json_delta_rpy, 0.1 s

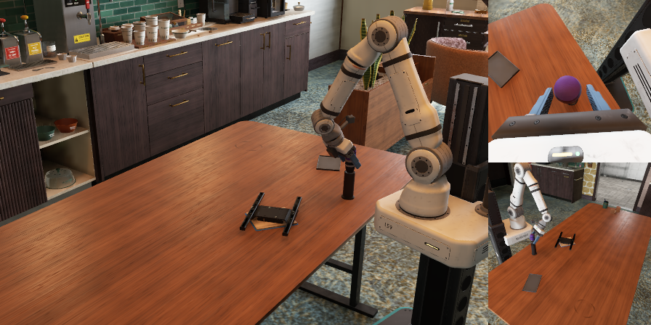R 9 -342 144, -61 9 -79, 14 99 1, 66. Base. Camera 1498 866 930, -59 -71 -39, -77 64 0

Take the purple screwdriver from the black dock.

{}
